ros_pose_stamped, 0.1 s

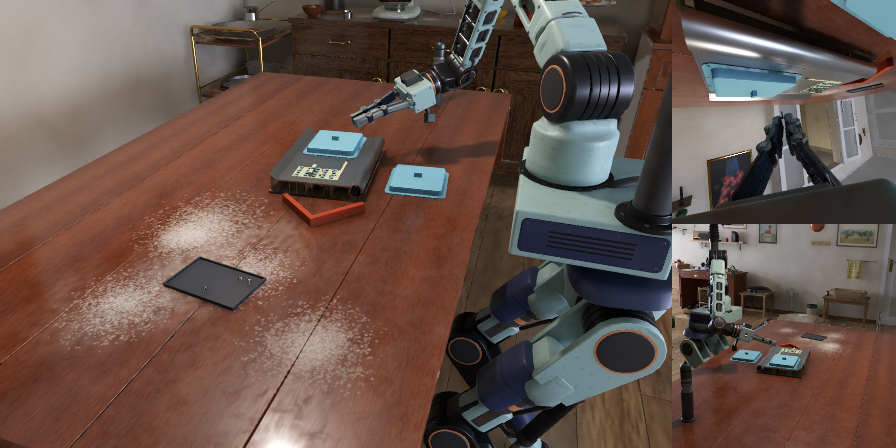R 486 -313 120, 74 57 -36, -64 75 -15, 6. Base. Camera 111 928 554, 29 -82 -49, -94 -33 0
pose: {position: {x: 0.4858, y: -0.3129, z: 0.1195}, orientation: {x: -0.323, y: 0.757, z: 0.139, w: 0.550}}
gripper: {position: 0.0060}
base: {forward: 0.0000, left: 0.0000, turn_left: 0.000}

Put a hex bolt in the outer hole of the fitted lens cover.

pose: {position: {x: 0.4685, y: -0.3526, z: 0.1068}, orientation: {x: -0.236, y: 0.774, z: 0.132, w: 0.572}}
gripper: {position: 0.0000}
base: {forward: 0.0001, left: 0.0000, turn_left: 0.000}
